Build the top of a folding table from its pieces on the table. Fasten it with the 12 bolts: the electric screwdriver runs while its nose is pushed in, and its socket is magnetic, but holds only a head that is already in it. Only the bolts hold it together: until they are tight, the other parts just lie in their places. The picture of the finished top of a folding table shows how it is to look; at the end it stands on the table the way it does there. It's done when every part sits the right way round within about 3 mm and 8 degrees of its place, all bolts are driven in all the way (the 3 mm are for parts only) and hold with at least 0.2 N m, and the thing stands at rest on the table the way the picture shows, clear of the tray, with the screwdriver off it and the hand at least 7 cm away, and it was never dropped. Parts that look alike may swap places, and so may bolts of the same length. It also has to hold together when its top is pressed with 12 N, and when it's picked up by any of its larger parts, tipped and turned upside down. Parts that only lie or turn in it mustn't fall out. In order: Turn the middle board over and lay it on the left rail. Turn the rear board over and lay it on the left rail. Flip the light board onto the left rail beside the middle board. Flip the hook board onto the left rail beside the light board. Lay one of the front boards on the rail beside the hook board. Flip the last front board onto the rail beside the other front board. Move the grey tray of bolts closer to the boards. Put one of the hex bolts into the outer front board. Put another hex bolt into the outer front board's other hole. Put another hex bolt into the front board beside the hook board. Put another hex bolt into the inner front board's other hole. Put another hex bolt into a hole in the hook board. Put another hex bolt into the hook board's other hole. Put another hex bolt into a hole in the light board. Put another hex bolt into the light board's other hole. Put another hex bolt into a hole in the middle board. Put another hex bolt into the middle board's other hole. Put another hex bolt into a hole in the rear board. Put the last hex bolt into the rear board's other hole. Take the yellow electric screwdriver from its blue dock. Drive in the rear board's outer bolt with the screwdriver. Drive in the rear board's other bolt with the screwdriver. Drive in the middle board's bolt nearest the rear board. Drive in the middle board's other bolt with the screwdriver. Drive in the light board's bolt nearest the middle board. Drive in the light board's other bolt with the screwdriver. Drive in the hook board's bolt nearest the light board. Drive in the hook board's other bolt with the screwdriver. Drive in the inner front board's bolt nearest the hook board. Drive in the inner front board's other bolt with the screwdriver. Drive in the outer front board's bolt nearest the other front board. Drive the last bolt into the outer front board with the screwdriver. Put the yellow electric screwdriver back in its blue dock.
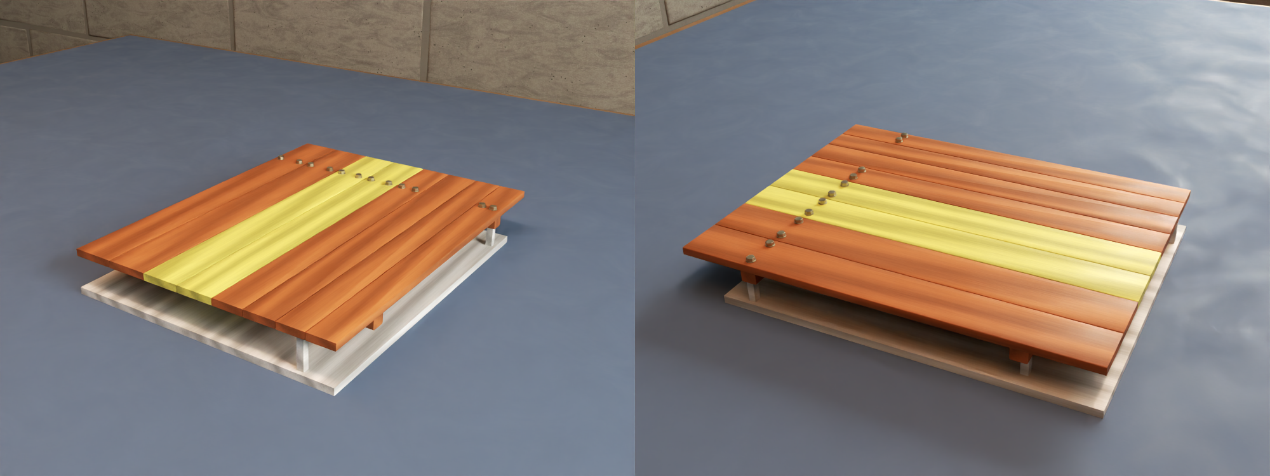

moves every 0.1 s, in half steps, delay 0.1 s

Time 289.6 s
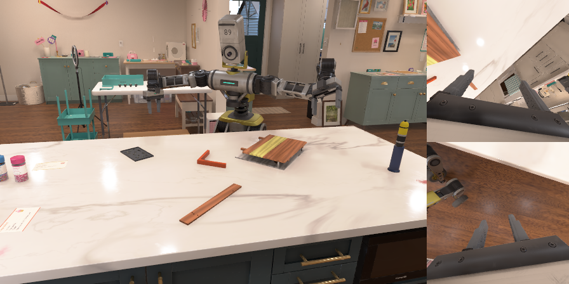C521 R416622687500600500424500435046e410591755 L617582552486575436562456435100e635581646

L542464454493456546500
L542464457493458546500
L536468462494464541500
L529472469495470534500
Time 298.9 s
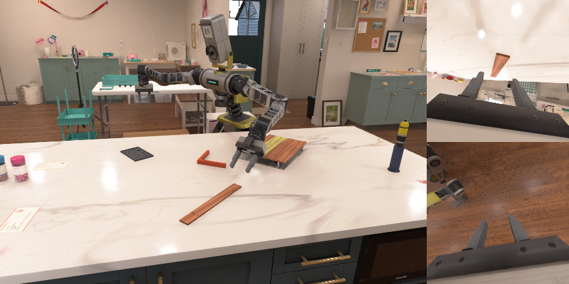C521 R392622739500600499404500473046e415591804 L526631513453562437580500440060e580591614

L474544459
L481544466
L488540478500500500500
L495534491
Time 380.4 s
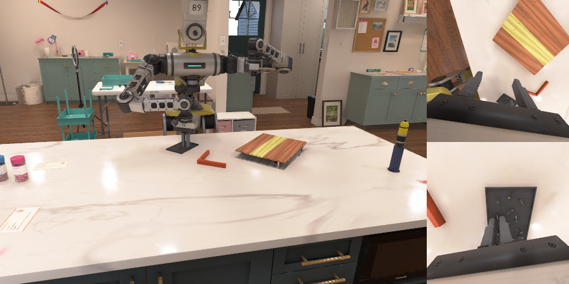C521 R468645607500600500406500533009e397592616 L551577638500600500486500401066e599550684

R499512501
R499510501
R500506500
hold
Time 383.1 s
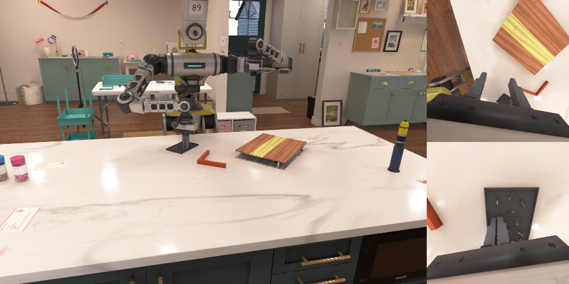C521 R468646607500600500406500533002e397592617 L551577638500600500485500401033e599550684

R501458499e502486490 L484542482500526500500
R501442499 L477560475500538500500e494514478
R503434500501496499500e504482483 L473576467500548500500
R508432500503490495500 L469580466500554500500e490522468
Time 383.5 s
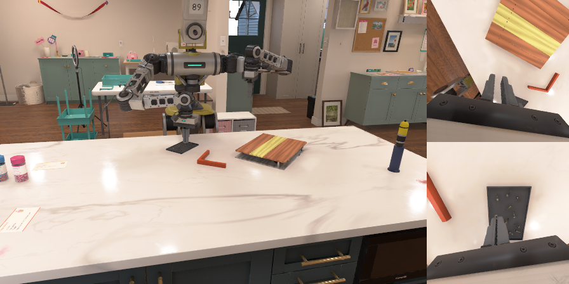C521 R469634607501600500405501532002e397588614 L546589632500600500459500409015e598553680

R524454508508474488500e505490488 L468584467500554500500
R539470511511456479500 L468578464497554500500e485528462
R554488516513442470500 L472576469500548500500
R563492516512434462500 L477564475500540500500
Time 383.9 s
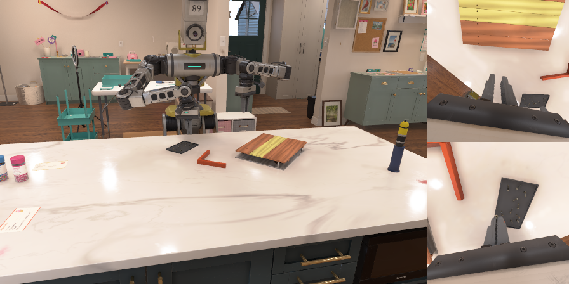C521 R477627609514599510401514503002e398587612 L540607625500600500427500432015e595560671

R564498518509432457500 L485552486499528501500
R566500519505432452500 L495534491497514500500
R564500518500434449500 L499516496
R563498516494436446500 L499506499500502500500
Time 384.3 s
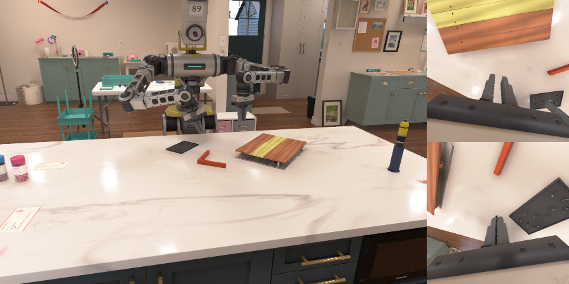C521 R489627613534591525417542463002e400590614 L538615623500600500418500442015e593563669

R562496515490440444500
R562496515488442441500
R562496515483446440500
R562494515481450437500
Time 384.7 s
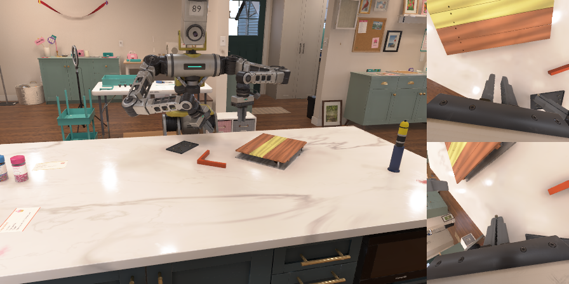C521 R502626616555574539465563431002e404596616 L538615623500600500418500443015e593564669

R563492516478454434500
R563492516475458434500
R563492513471462432500
R562492515470466430500
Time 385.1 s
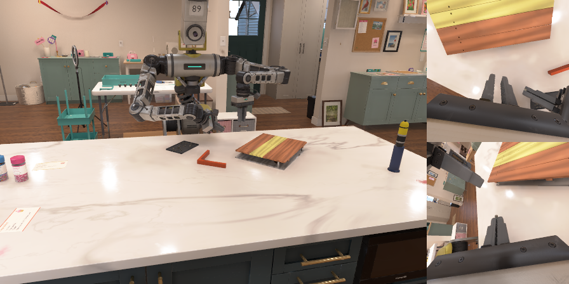C521 R516624619571550550520554418002e411604621 L538615623500600500418500443015e593563669

R560490516468472429500
R559490517470478430500
R556494520473486443500e556518538
R551500521480492459500
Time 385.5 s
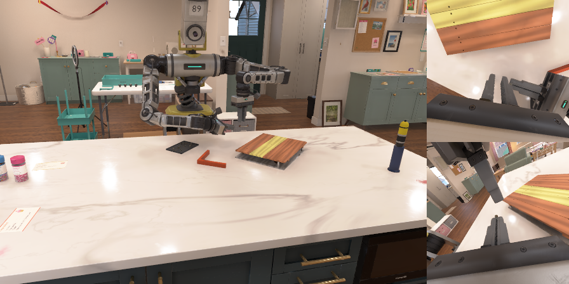C521 R530622623580521556555511417002e425612630 L538615623500600500418500443015e593563669

R539502519487496477500
R525504515493498490500
R511502509
R504500504500500500500
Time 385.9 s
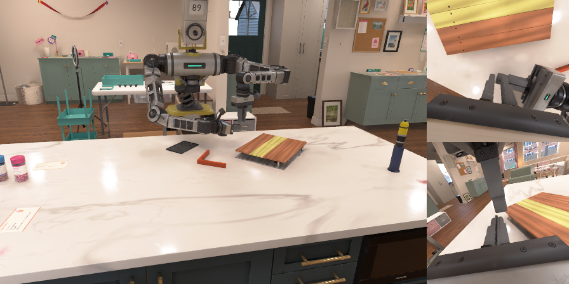C521 R536623626581515557558500418002e431612633 L538615623500600500418500443015e593563669

R500500500
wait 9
L498506504
L498514507
L498520507
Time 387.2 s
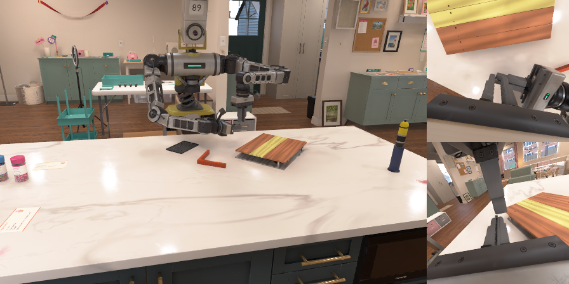C521 R536623626581515557558500418002e431612633 L537616624500600500418500443015e593563669

L498522507
L498518504
L499512501
hold
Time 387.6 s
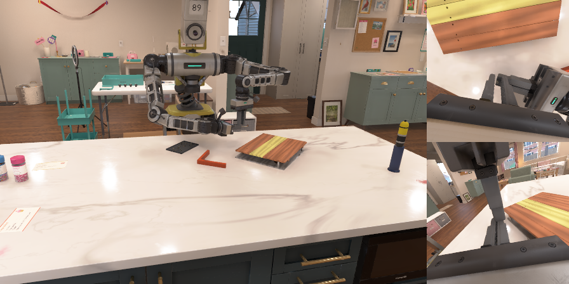C521 R536623626581516557558500418002e431612633 L537620625500600500418500443015e593565670

L500504500
hold
hold
L500504500500500500495
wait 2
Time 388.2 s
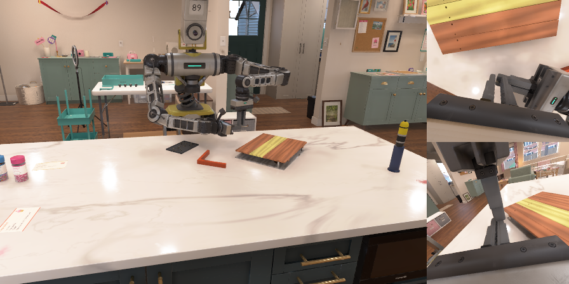C521 R536623626581515557558500418002e431612633 L537620624500600499418499443009e593565670

hold
L500504500500498500491
hold
hold
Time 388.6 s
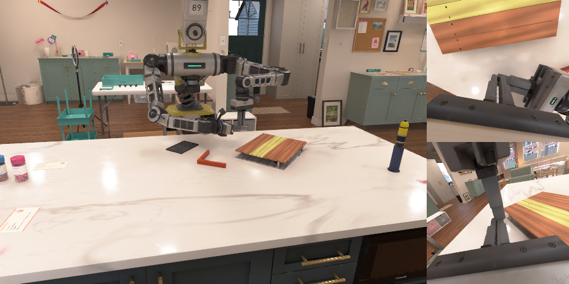C521 R536623626581516557558500418002e431612633 L537620624500600499418499442006e593565670

hold
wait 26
R500498500501500499514
R500498500501500499508
R500498497 L498504504
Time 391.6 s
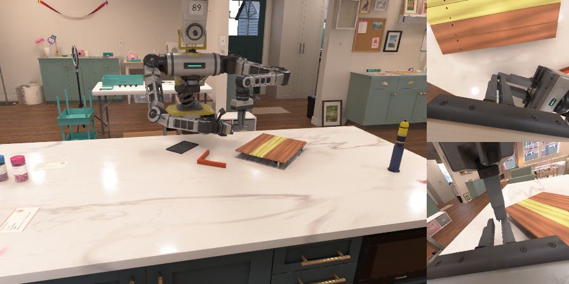C521 R536623626581515557558500418015e431612633 L537620624500600499418499442006e593565670

R493498495 L501498501501500499500
R481498488496500501500 L505492503
R460502479487500506500 L521490508501494499500
R442510477477498513500 L536494513500486500500
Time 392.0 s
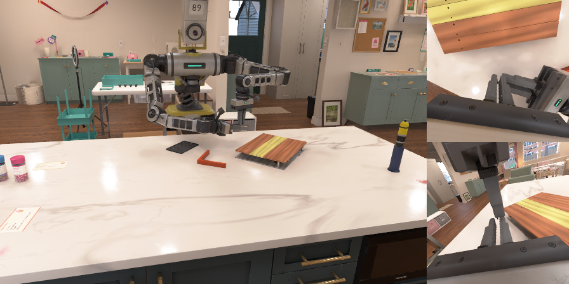C521 R534622625581517557558499418010e430612633 L538619625500600500418500442006e593564671

R426518475461494522500 L558510520500478500500
R415524474446488530500 L575528524500472500500
R408528475440484535500 L584538527500470500500
R405530478439480536500 L582540529500470500500
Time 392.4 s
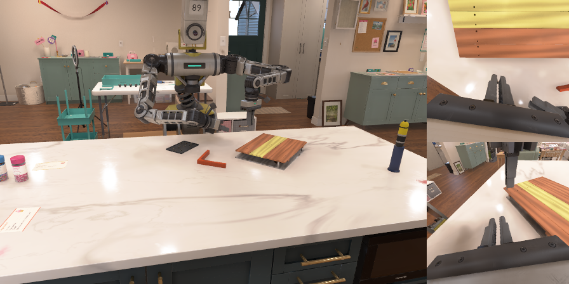C521 R517626619572548550564484425010e416608626 L551622629500600500430500429006e598563682

R402530478438476539500 L572538527500472500500
R402528475441472542500e462454470 L556534520499478499500
R401526471445470544500 L532526512499488499500
R401522471449468545500 L514518506501496499500
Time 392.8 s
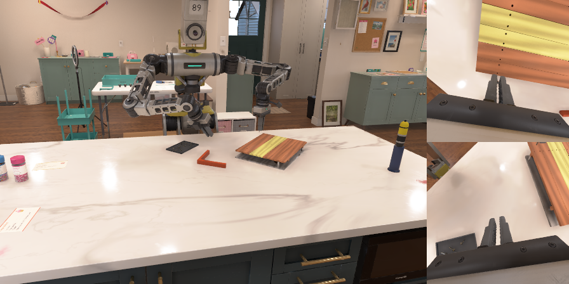C521 R496632614544585530582476448010e404597618 L565630634500600499444499417006e600562695

R402520475454468547500 L504510502
R411522478461470546500 L500504500500500500500
R433528485471476537500 L500500500
R455530492482484525500
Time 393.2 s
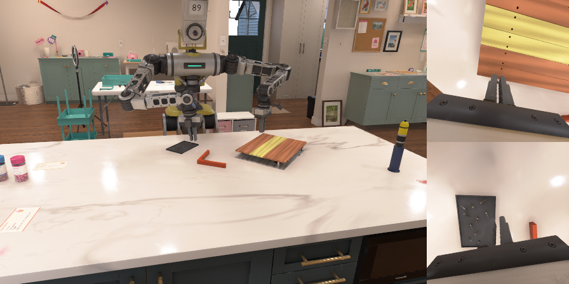C521 R476637609509599506596493473010e400589614 L566632635500600500445500417006e600562696

R479528497491490514500
R494522503
hold
hold
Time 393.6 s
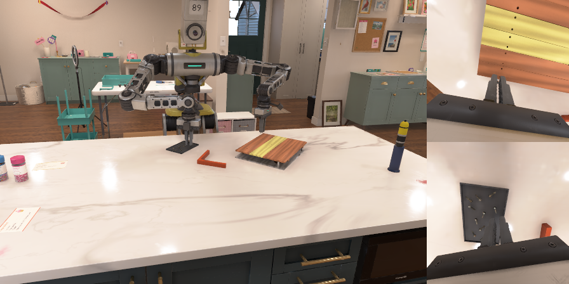C521 R472642609500600500598500479010e400588613 L566632635500600500445500417006e600562697

R501500499
hold
hold
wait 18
R500502503499500496505 L499500499
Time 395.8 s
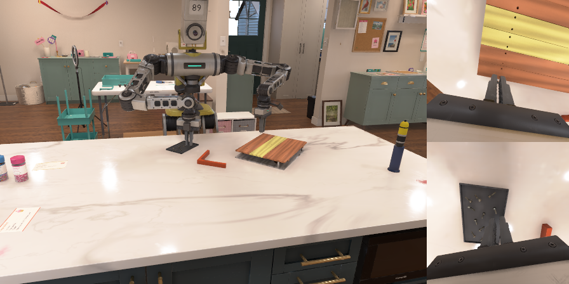C521 R472643609500600500598500479010e400588613 L566632635500600500445500417006e600562696

R500504508497500484500 L499502496
R501506513496500477497 L499502493
R502506511496500477500 L496502493
R501508507497500484500 L497502494
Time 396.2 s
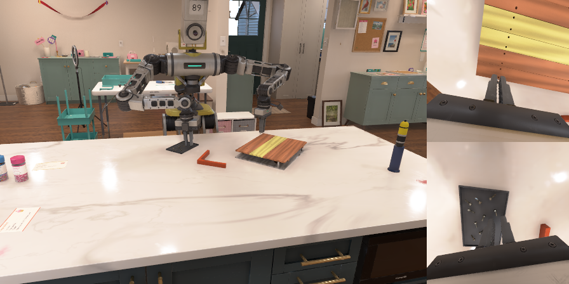C521 R473643611512599498597488480012e393590617 L566632634500600500445500417006e600562695

R498510504 L499504496
R500512503 L500504497
R501512501 L500504500
R501508501 L500506500
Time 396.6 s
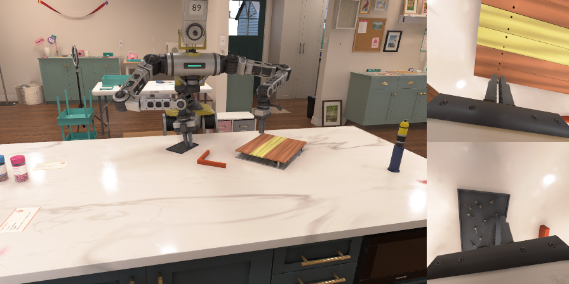C521 R472645611517599496596483480012e391591618 L566633633500600500445500417006e600563694

L500506500
L499506499
L499506499
L500506500
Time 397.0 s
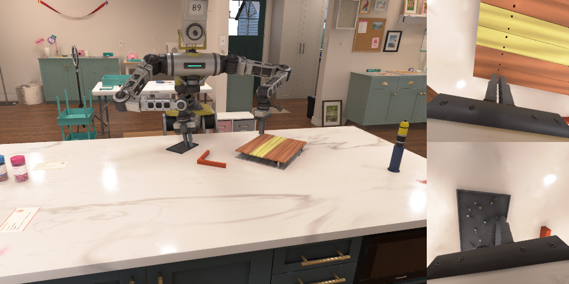C521 R473646611517599496596483480012e391591618 L566634633500600500445500417006e600563694

hold
R499502501500500500496 L501506499
hold
hold
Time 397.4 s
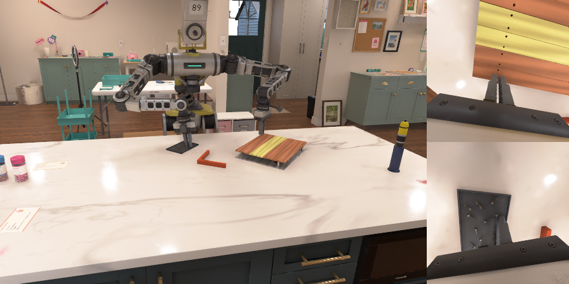C521 R472646612517599496596483480005e391591618 L565634633500600500445500417006e600563694

R501502499
hold
R499502499501500504500
R499502499502500509500
R499504499503500516500
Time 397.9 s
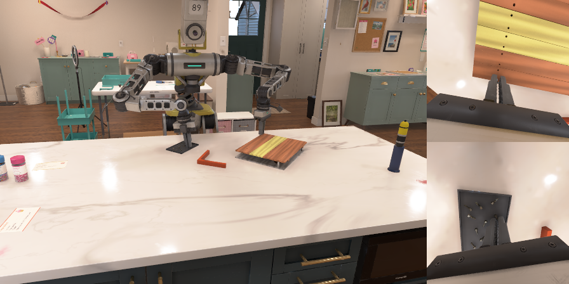C521 R472646612516599497597484480005e392591618 L565634633500600500445500417006e600563694

R499504499505500520500
R499504499503500519500
R499504499502500514500
hold
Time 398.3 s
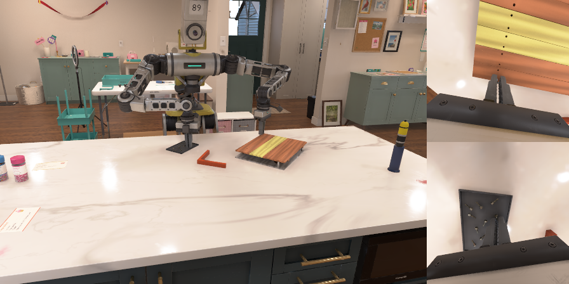C521 R472646612503600500598497479005e398591615 L565634633500600500445500417006e600563694

hold
R500502500500500500495
hold
hold
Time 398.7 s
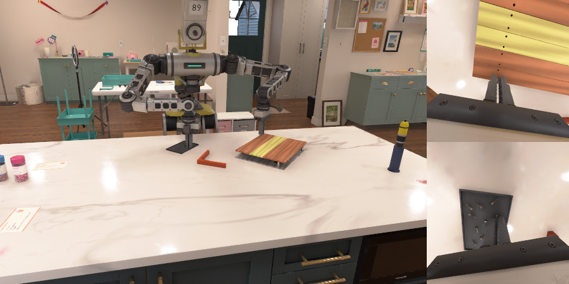C521 R472647612500600500598500479002e400590615 L565634633500600500445500417006e600563694

hold
hold
hold
hold
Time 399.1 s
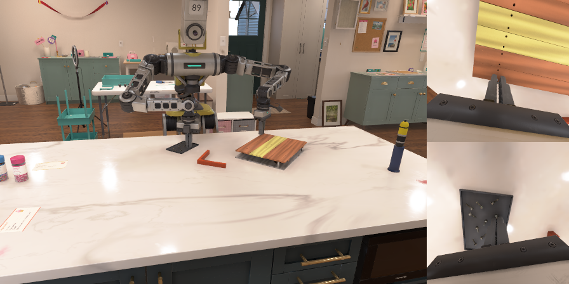C521 R472647612500600500598500479001e400590615 L565634633500600500445500417006e600563694

hold
hold
hold
hold
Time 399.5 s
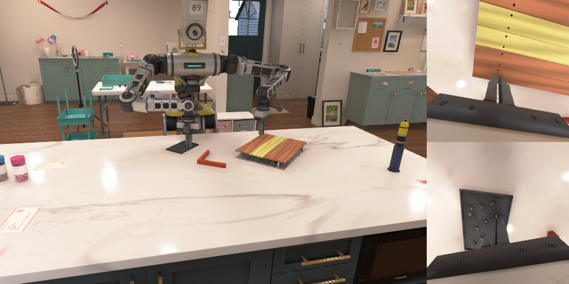C521 R472647612500600500598500479002e400590615 L565634633500600500445500417006e600563694

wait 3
L500504500
L500502500
L501500501
L504502502
hold
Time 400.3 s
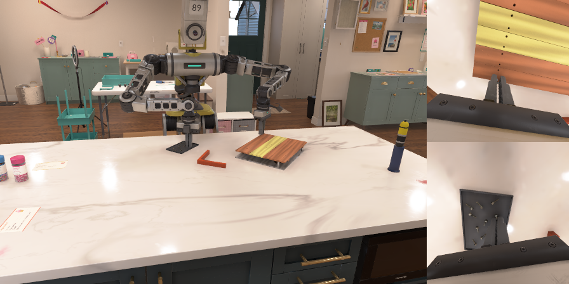C521 R472647612500600500598500479002e400590615 L566634633500600500445500417006e600563694

L500504500
L500504500
hold
hold
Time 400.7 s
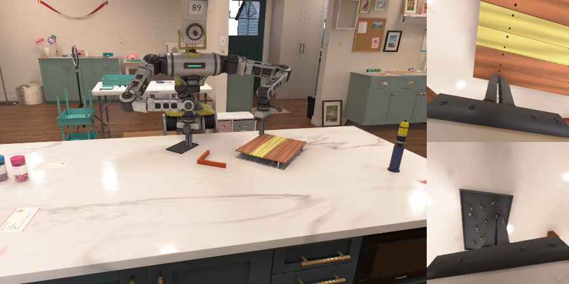C521 R472647612500600500598500479002e400590615 L566635633500600500445500417006e600563694

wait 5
R500494500 L500502500
R500480500
R501456499 L500504500
R503438500 L500504500500500500514
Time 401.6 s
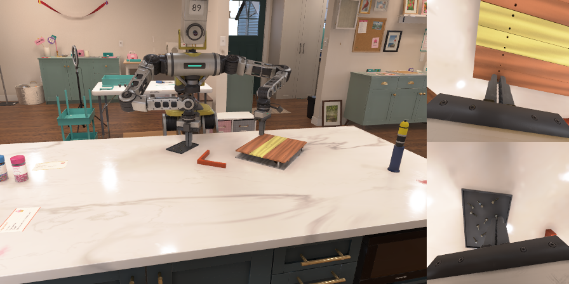C521 R472644612500600500598500479002e400590614 L566635633500600500445500417006e600563694

R507434499503504497500 L500504500500500500509
R515440502506506492500
R539454508517514480500
R566470513527522467500e509522510
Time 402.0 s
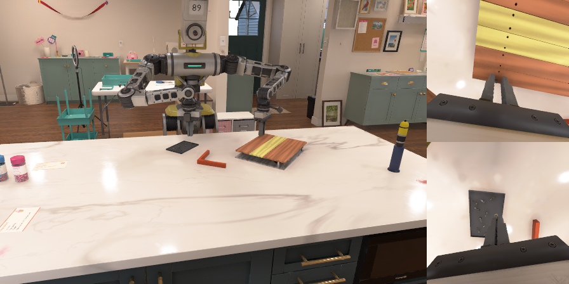C521 R475630612505600503597496476002e400585612 L566636633500600500445500417015e600564694

R587484519539530457500
R601494522548534452500 L500500500
R606496523555534451500 L500494500
R608492521559532452500 L500486500
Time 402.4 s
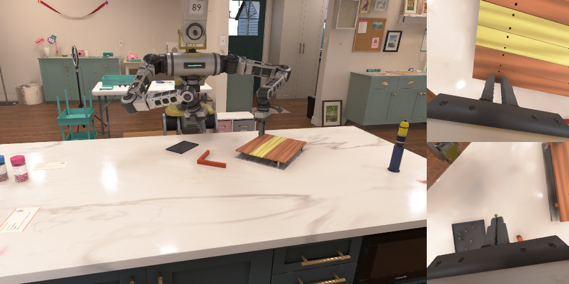C521 R494627616539588528584478451002e403592615 L566636633500600500445500417015e600563694

R607488520562530455500 L493472495500502500500
R607488520565526458500 L482458492500508500500
R604488520566522460500 L458452484500516500500
R600488518566518462500 L439450477500524500500
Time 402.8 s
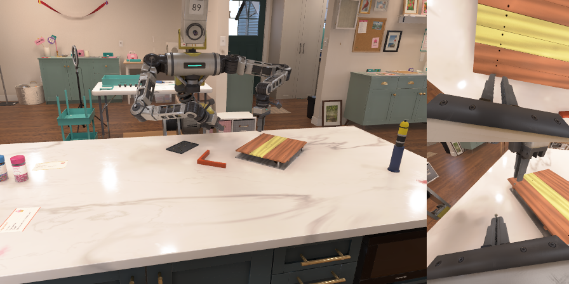C521 R519624621573545552563486424002e416607625 L562627631500600499440500420015e600562692

R585492520554512470500 L425448470501530501500
R570496524538506479500 L422446467501532501500
R548500521519504488500 L425454470500530500500e479496422
R530502516e526508514 L432466475500526500500
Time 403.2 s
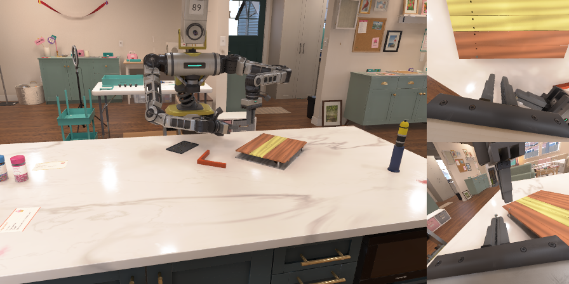C521 R535622625581515557557500418002e429613633 L545616625500600500424500436015e596563676

R514502509500500500500 L453482483500516500500
L474496491500508500500
L490506498
hold
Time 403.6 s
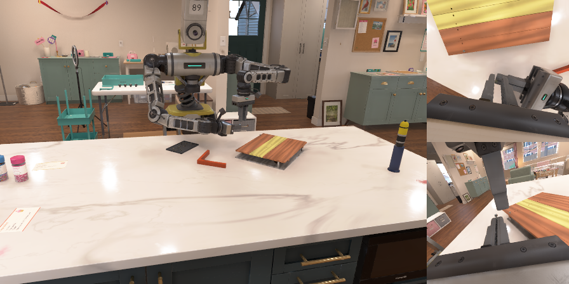C521 R537623626581515557557500418002e431612634 L538614623500600500418500442015e593562670

hold
hold
hold
hold
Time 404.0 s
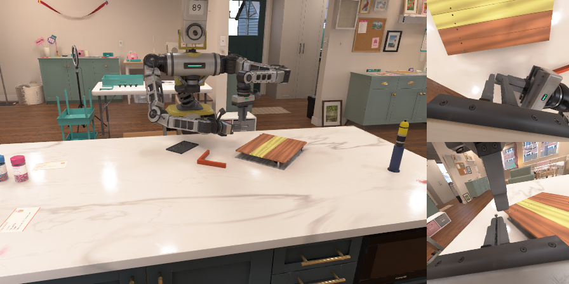C521 R536623626581515557557500418002e431612634 L538614622500600500419500442015e593562669

hold
hold
hold
hold
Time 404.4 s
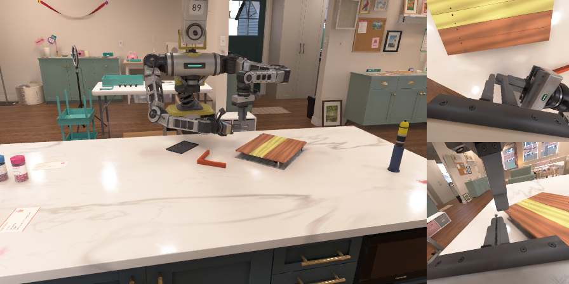C521 R536623626581515557557500418002e431612634 L538614623500600500419500442015e593562669

hold
hold
L499502501
L496508504
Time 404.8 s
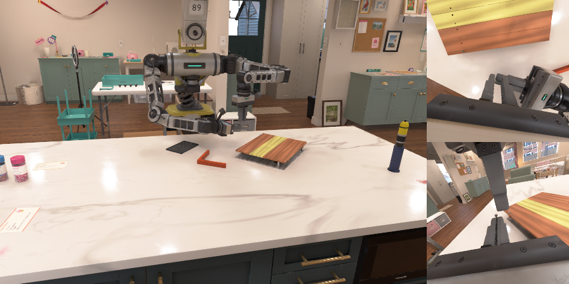C521 R536623626581515557557500418002e431612634 L538614623500600500419500442015e593562669

L494514508
L495520510
L497522508
L498518504
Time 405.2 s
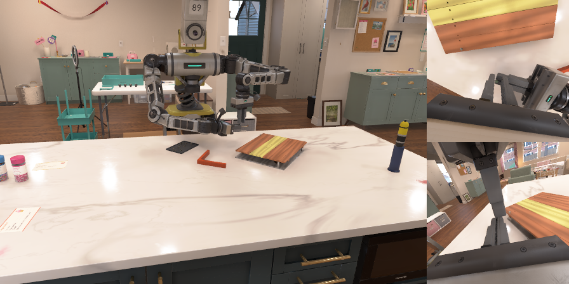C521 R536623626581515557557500418002e431612634 L537618624500600500419500442015e593563670

L500510500
L500504500
L500502500
L500502500500502500495
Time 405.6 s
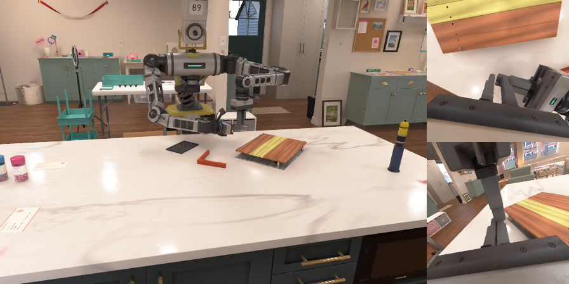C521 R536623626581515557557500418002e431612634 L537620624500600500419500442015e593564670

hold
L500502500500500500500
hold
L500500500500500500490
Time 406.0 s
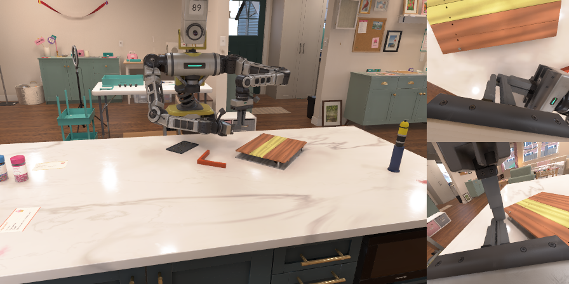C521 R536623626581515557557500418002e431612634 L537620624500600500418500443010e593564670

hold
hold
hold
hold
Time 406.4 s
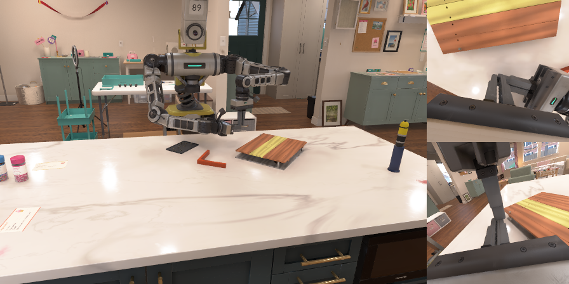C521 R536623626581515557557500418002e431612634 L537620624500600500418500443006e593564670

hold
hold
hold
hold
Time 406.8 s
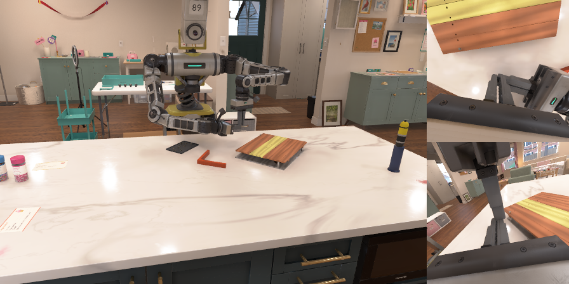C521 R536623626581515557557500418002e431612634 L537620624500600500418500443006e593564670

hold
hold
hold
hold
